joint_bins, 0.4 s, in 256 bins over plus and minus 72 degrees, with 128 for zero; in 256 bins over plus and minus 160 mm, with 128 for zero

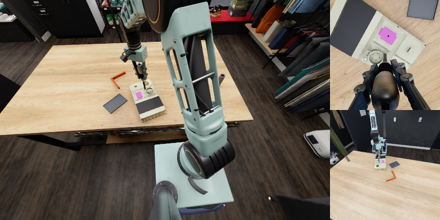R joints -24 32 0 88 -1 60 49, 522 222 942, -1 -1 -100, 41 91 -1, 30. Torso joints 307. Base. Camera -13 129 1427, 50 -5 -87, -9 -100 0

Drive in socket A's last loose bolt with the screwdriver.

128 128 128 129 128 127 129 36 128 128 128 128
